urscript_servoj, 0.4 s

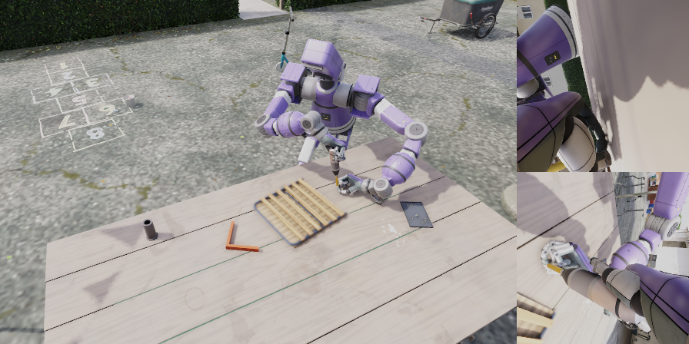R joints 106 8 -58 95 72 -67 -74, 532 183 191, 67 40 -63, -62 76 -18, 0, tips 70 93 79, 21 41 88, 5 39 75, -13 43 49. L joints 114 62 -111 84 -16 72 -10, 473 190 5, 40 -80 -45, 90 45 0, 0, tips 18 -40 106, 19 -53 107, 6 -44 68, -10 -41 60. Torso joints 290. Base. Camera 1641 343 1063, -69 -33 -64, -42 91 -1
servoj([1.8442, 0.1314, -1.0065, 1.6650, 1.2552, -1.1754, -1.2912]) # right
rq_move(255) # right
set_thumb([0.070, 0.093, 0.079]) # right
set_index([0.021, 0.041, 0.088]) # right
set_middle([0.005, 0.039, 0.075]) # right
set_ring([-0.013, 0.043, 0.049]) # right
servoj([1.9913, 1.0895, -1.9337, 1.4649, -0.2863, 1.2506, -0.1708]) # left
rq_move(255) # left
set_thumb([0.018, -0.040, 0.106]) # left
set_index([0.019, -0.053, 0.107]) # left
set_middle([0.006, -0.044, 0.068]) # left
set_ring([-0.010, -0.041, 0.060]) # left
set_torso([0.290])
set_base([0.000, 0.000, 0.0000])

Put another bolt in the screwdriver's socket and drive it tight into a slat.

servoj([1.8177, 0.1434, -1.0195, 1.6907, 1.2382, -1.1652, -1.2822]) # right
set_thumb([0.065, 0.095, 0.081]) # right
set_index([0.021, 0.040, 0.083]) # right
set_middle([0.005, 0.041, 0.069]) # right
set_ring([-0.013, 0.045, 0.046]) # right
servoj([1.9860, 1.0860, -1.9332, 1.4592, -0.2854, 1.2511, -0.1754]) # left
set_thumb([0.019, -0.042, 0.105]) # left
set_index([0.020, -0.051, 0.106]) # left
set_middle([0.006, -0.044, 0.067]) # left
set_base([0.000, 0.000, 0.0001])
